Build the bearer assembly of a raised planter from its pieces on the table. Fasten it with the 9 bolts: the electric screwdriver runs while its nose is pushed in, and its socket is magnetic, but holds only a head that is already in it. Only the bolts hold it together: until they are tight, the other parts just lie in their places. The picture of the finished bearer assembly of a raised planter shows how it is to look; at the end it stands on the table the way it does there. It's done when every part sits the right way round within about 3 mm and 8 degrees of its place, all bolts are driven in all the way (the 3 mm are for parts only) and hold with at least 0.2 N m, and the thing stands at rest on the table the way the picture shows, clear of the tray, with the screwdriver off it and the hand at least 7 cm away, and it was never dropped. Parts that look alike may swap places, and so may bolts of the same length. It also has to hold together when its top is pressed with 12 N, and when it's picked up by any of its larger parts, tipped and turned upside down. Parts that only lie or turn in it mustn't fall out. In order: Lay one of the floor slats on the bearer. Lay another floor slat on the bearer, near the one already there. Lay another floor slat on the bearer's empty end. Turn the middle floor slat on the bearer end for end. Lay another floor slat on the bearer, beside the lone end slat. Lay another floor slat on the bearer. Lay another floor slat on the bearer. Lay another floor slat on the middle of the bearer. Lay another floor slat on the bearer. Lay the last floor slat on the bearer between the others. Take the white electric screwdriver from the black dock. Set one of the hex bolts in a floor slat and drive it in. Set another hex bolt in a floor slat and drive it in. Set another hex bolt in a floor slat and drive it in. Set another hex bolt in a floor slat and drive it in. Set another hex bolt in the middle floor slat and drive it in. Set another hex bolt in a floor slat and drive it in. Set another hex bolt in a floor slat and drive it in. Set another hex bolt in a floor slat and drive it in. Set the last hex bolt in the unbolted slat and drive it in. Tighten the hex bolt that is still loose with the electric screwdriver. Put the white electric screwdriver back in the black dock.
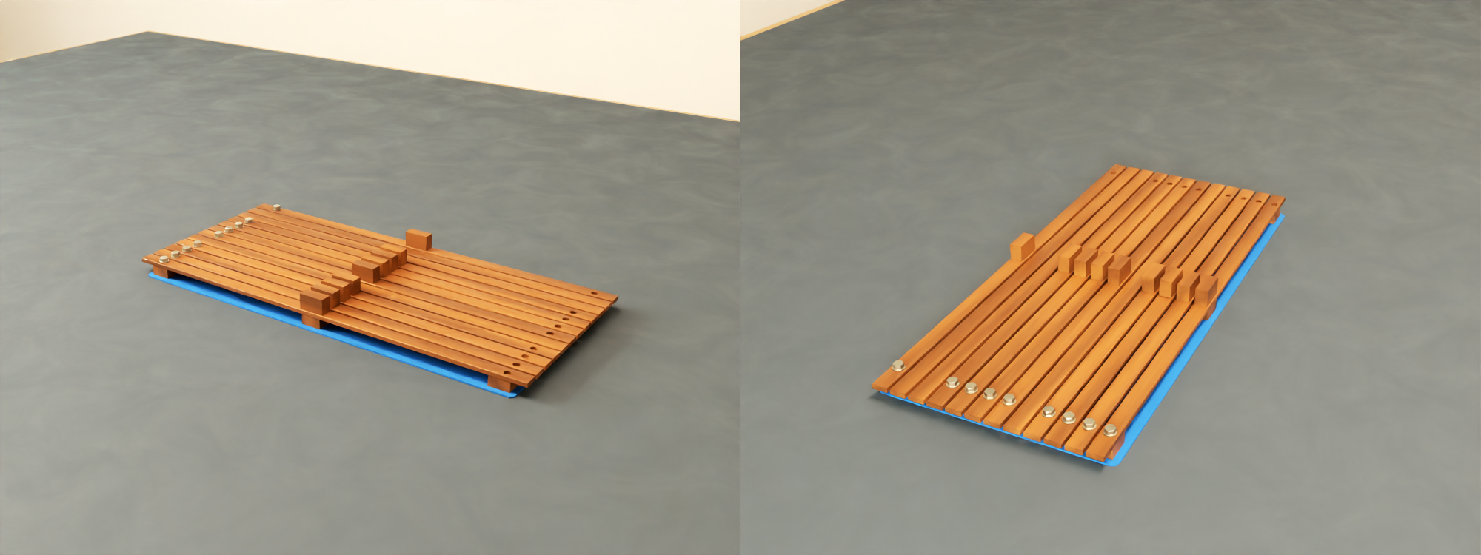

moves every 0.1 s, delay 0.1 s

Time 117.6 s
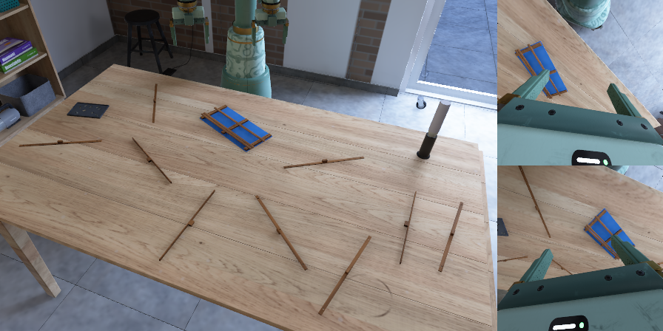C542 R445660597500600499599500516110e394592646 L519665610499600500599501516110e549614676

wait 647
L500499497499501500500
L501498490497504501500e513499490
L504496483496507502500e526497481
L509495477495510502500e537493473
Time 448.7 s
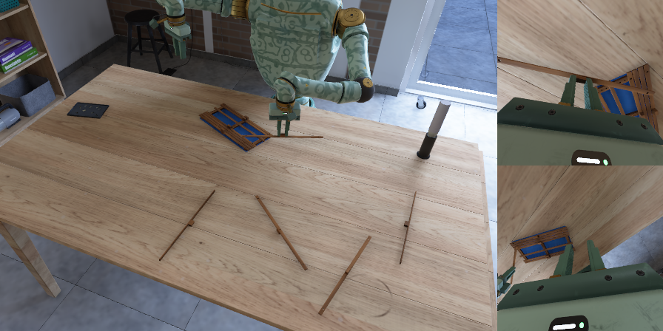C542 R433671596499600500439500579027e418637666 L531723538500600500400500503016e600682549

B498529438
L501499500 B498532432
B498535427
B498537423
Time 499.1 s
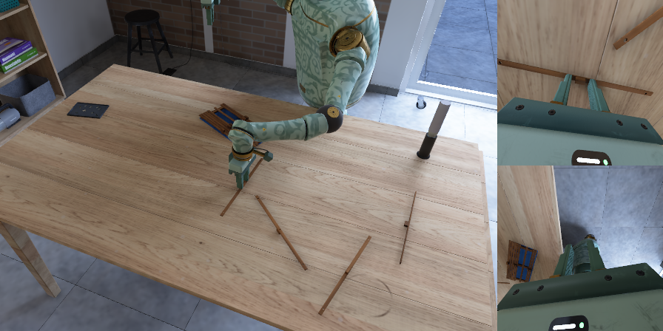C542 R456671674499600500514500599027e493637733 L495733483500600500456500410031e564679504

hold
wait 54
L500500501
L500500501500500500468
hold
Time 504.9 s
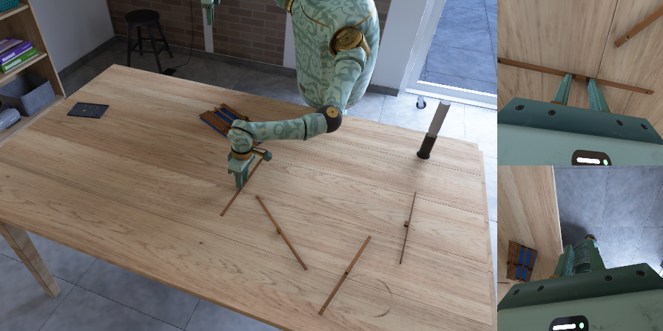C542 R456671674499600500514500599027e493637733 L495733483500600500456500410031e564679504

hold
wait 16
L500498500
L500491500
L500484502
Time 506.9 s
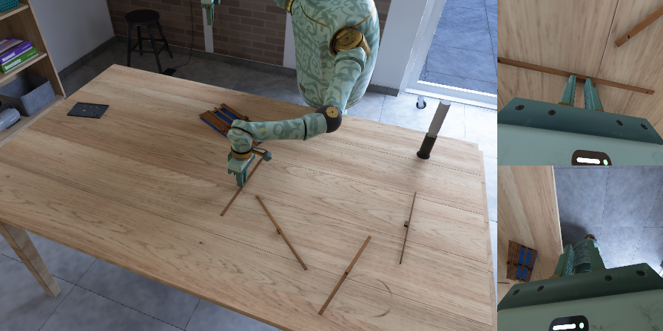C542 R456671674499600500514500599027e493637733 L495732483500600500456500410016e564679504

L500478507500504500500
L499478512500509500500
L499486519500513500500
L499494525500516499500
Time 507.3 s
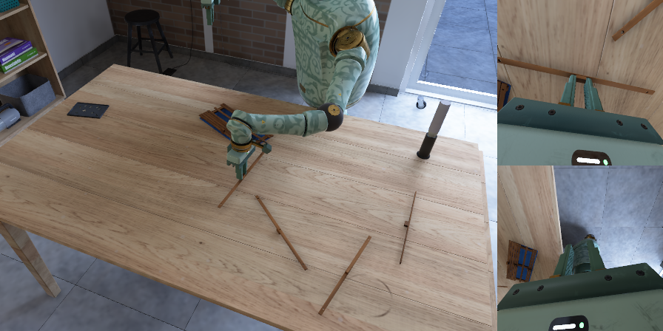C542 R456671674499600500514500599027e493637733 L495724488500600500446500416016e565676502

L498498528500518499500
L497499528501519500500
L498500528501519500500
L498500527500518500500
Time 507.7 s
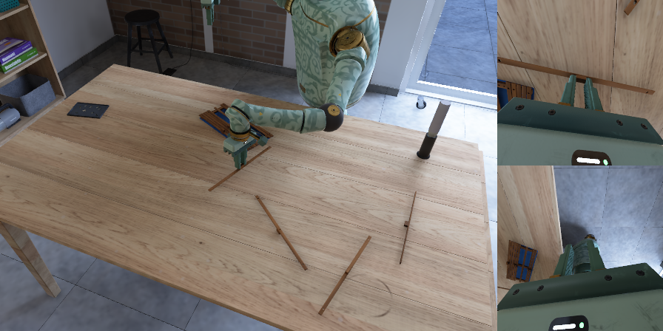C542 R456671674500600500514500599027e493637733 L493723499500600500425500434016e565678503

L498500527500518500500
L498499528501518500500e495507505
L498499528501519500500
L498499528500519500500
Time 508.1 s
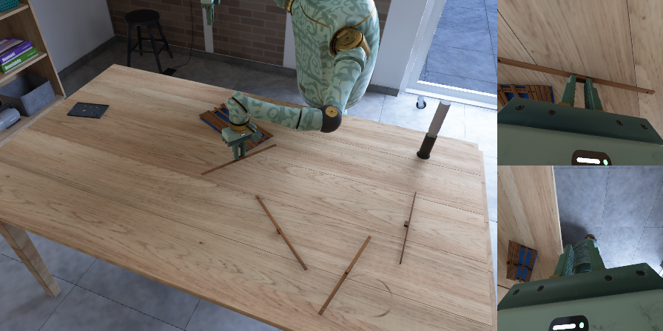C542 R456671674499600500514500599027e493637733 L492723510500600500412500453016e563680505

L498500528500518500500
L498499528500518500500
L498499527500518500500
L498499527500518500500
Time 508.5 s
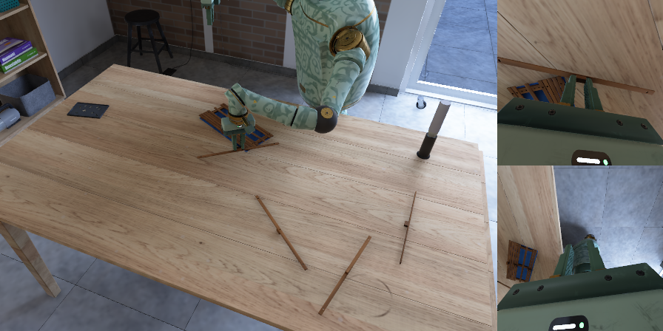C542 R456671674499600500514500599027e493637733 L491723521500600500402500479016e560682507

L498499528500518500500
L498499528501518500500
L498499527500519500500
L498500527500519500500
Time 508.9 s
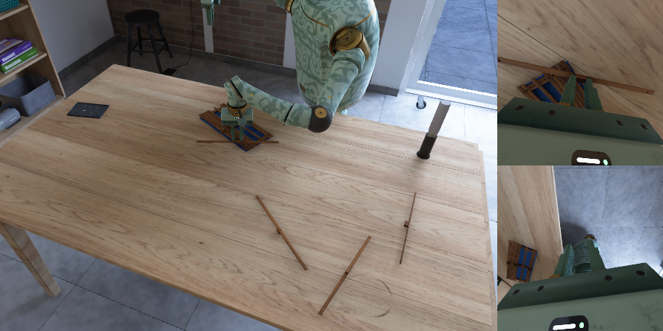C542 R456671674499600500514500599027e493637733 L490723533500600500400500506016e556684510

L498500527500518500500e489507511
L498499528500518500500
L498499528500518500500
L498499527500518500500
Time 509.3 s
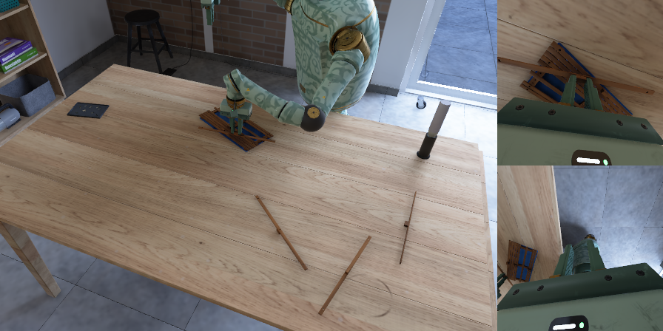C542 R456671674499600500514500599027e493637733 L488723545500600500406500533016e551686515

L498499527501518500500
L498499528501518500500
L498499528500518500500
L498499526500518500500e488506516
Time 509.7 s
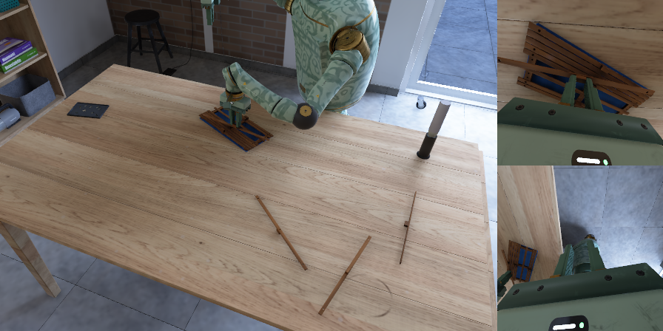C542 R456671674499600500514500599027e493637733 L487723558501600500420500560016e545687520

L498499522500515500500
L499500517500511500500
hold
L500499502
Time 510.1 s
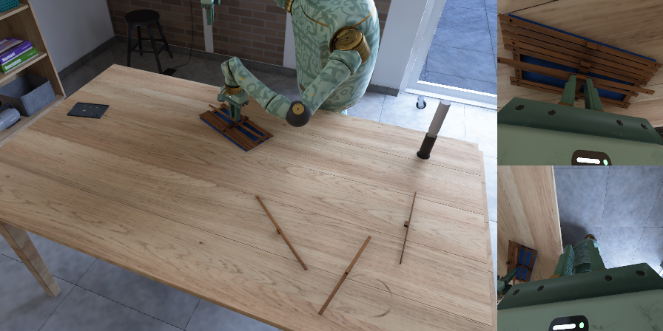C542 R456671674499600500514500599027e493637733 L486723565501600500431501573016e542689524

hold
hold
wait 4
L501500500500501500500
hold
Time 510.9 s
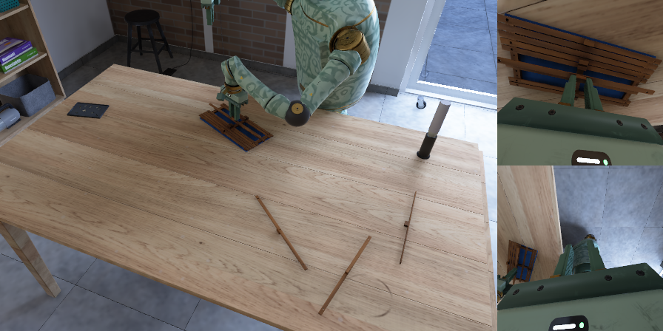C542 R456671674499600500514500599027e493637733 L486723565501600500432501573016e542689524

hold
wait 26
L500502500500500501500
L500508500
L501512500
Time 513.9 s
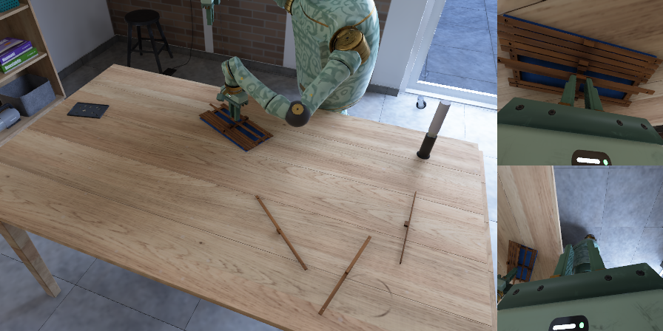C542 R456671674499600500514500599027e493637733 L486725565500600500432500573016e543690525

L501513500
L500511500500500501500
L500508500
L501504500
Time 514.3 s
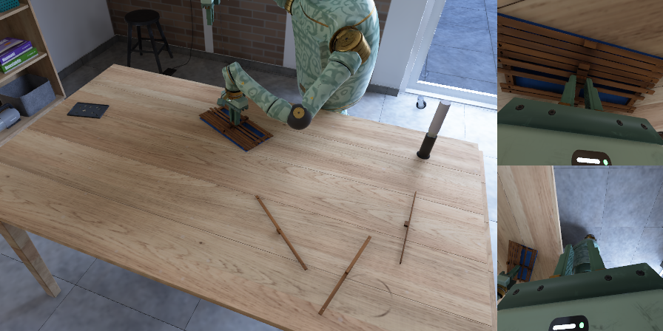C542 R456671674499600500514500599027e493637733 L486729565499600500432500573016e545694526

L501502500
L501501500
L500501500
L500501500
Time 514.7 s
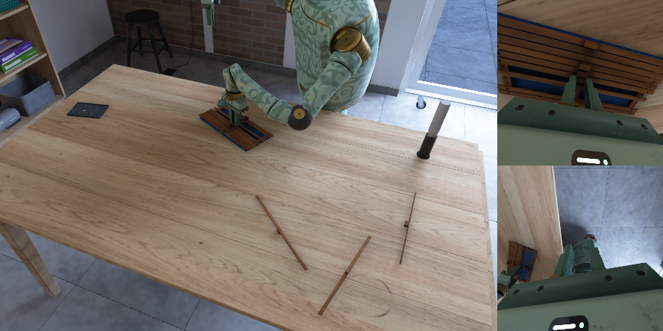C542 R456671674499600500514500599027e493637733 L486730565499600500432499573016e545694527

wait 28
L501500500500500500515
L501500500500500500510
hold
hold
hold
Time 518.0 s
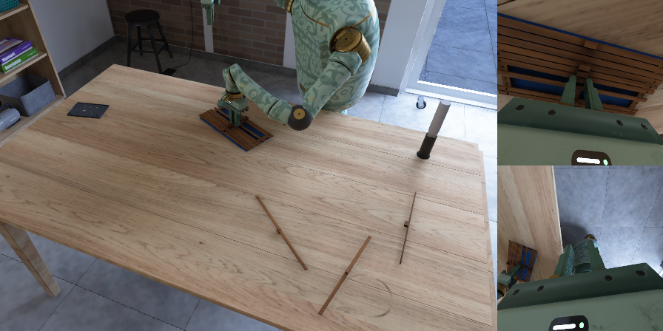C542 R456671674499600500514500599027e493637733 L486731565499600500432500573027e545695527

hold
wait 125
L500498500
L500492500
L501485499
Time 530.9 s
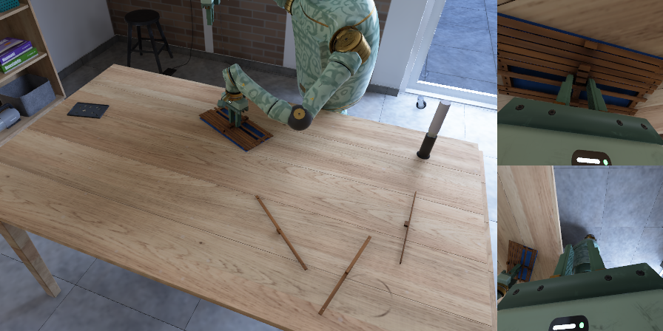C542 R456671674499600500514500599027e493637733 L486729565499600500432500573026e545694526

L503482490500497500500
L505484479500493500500e507489484
L508490465500488500500
L510496455500485500500
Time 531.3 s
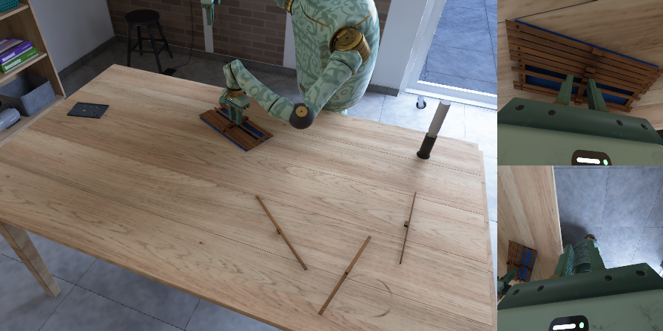C542 R456671674500600500514500599027e493637733 L488723554499600500423499564026e548689520

L511499449500483500500e526496476
L512499449500483499504
L512499450500483499500
L511499449500483500497
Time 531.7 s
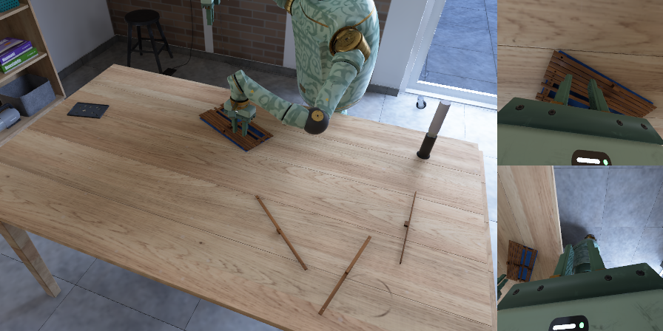C542 R456671674499600500514500599027e493637733 L493723535500600500411500545030e559686510

L512500449500483500500e524496486
L512499450500483500500
L512499451500484500500
L512499451500484500500
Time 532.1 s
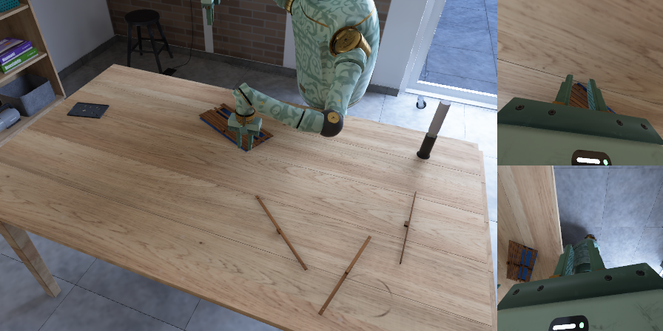C542 R456671674499600500514500599027e493637733 L499723511500600501402499519028e569684504

L513500451499483500500
L513500450499483500504
L512500450500483500500e509496496
L512499450500483500500
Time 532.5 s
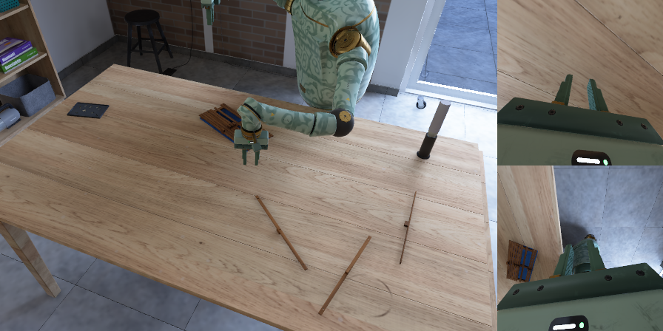C542 R456671674499600500514500599027e493637733 L504723492500600500400500496032e575681501

L512500450499483500497
L512499449499483500500
L511499450499484500500
L510499451499484500500
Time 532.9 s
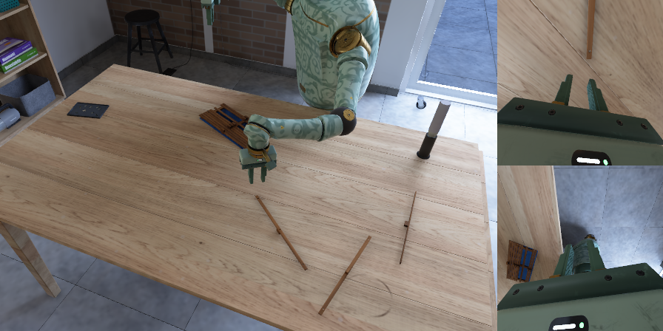C542 R456671674499600500514500599027e493637733 L509723470500600501404500472029e574678500

L509502458499486500500
L507505467499489500500
L504509481499493500500
L501512492
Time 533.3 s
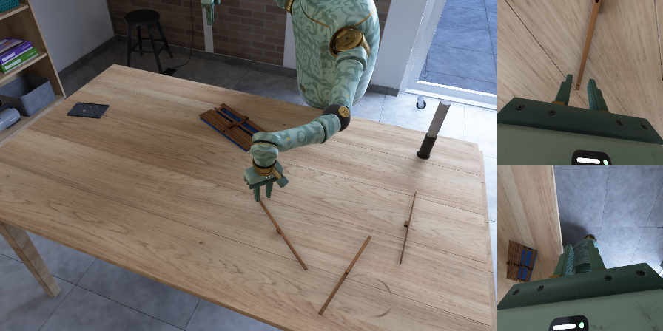C542 R456671674499600500514500599027e493637733 L513726456500600501410500456029e569676501

L499509499
hold
hold
hold
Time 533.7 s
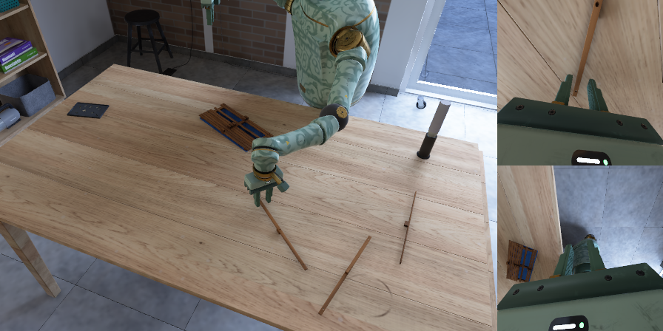C542 R456671674499600500514500599027e493637733 L512728456500600500410500456029e569677501

hold
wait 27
L501501500
L501503500
L501504500
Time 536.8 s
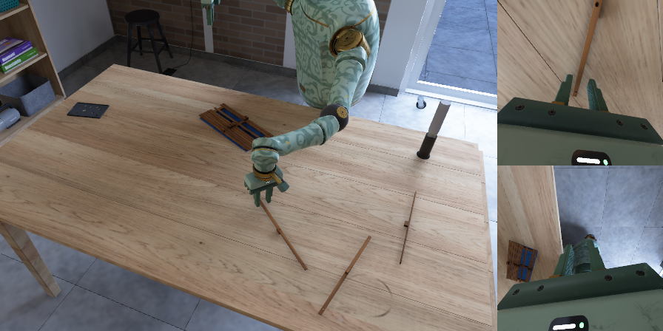C542 R456671674499600500514500599027e493637733 L512729456500600500410500456029e569677501

L501504501
L501505501
L501505500
L501504500
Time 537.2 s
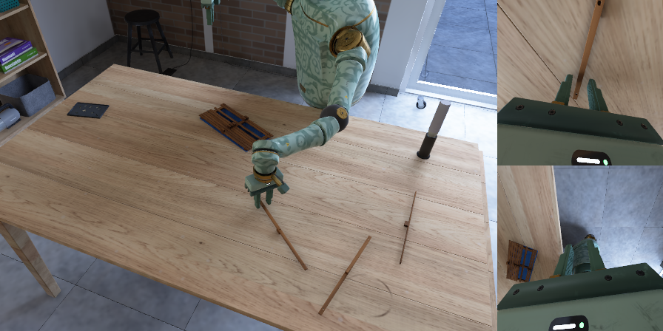C542 R456671674499600500514500599027e493637733 L513731456500600500410500456029e569678502

L500504501500499500500
L500504501
L501504501
L501504500
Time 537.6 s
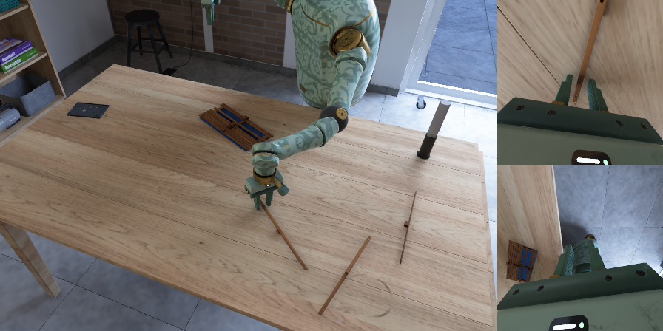C542 R456671674499600500514500599027e493637733 L513733456500600500411500455029e569678502

hold
L500501500
hold
L501501501
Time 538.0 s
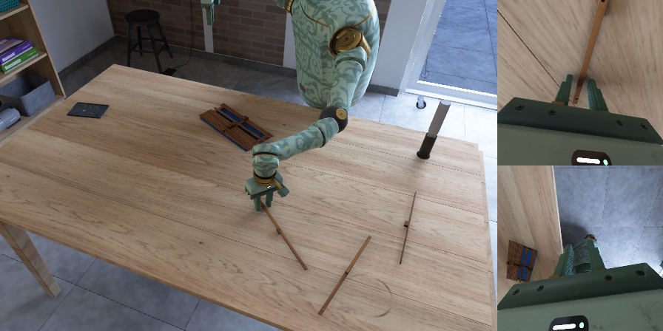C542 R456671674499600500514500599027e493637733 L513734456500600500411500455029e569679502

L501501501
L501501500
L500501500
L500502500
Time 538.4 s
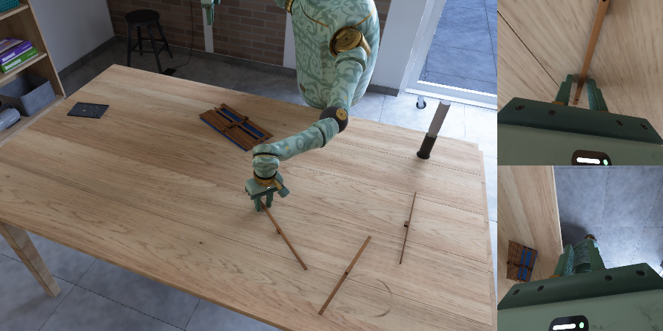C542 R456671674499600500514500599027e493637733 L513734456500600500411500455029e569679502

hold
L500499500
hold
hold
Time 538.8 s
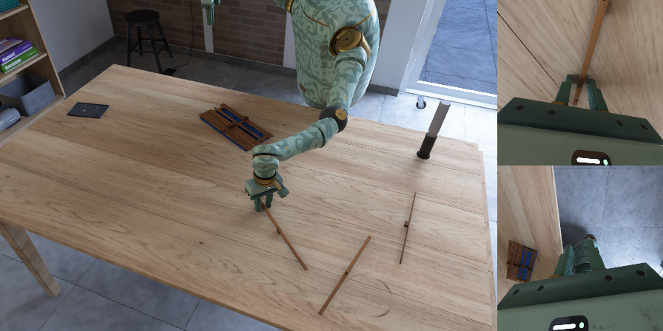C542 R456671674499600500514500599027e493637733 L513734456500600500411500455029e568679502

L501500501
hold
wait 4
L501499500500500500471
hold
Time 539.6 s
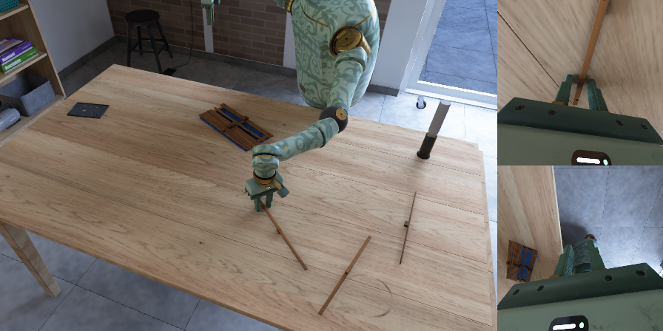C542 R456671674499600500514500599027e493637733 L513734456500600500411500455029e569679502

hold
hold
hold
hold
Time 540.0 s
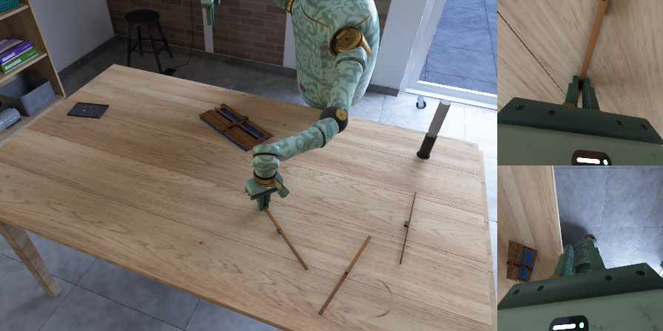C542 R456671674499600500514500599027e493637733 L513734456500600500411500455009e569679502

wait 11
L500494500
L500488501
L504484507
L508484516
L515489527
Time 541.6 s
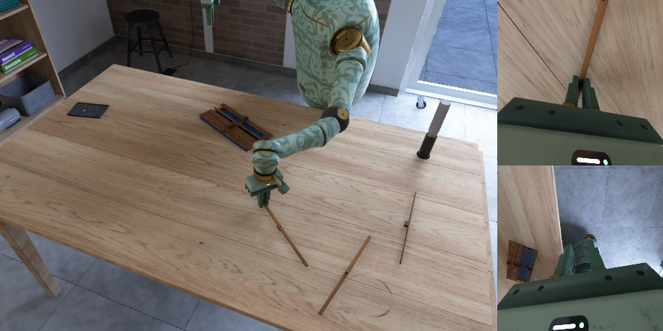C542 R456671674500600500514500599027e493637733 L514729459500600499411500455009e574679500

L520495537
L523499543
L523500544
L519504537
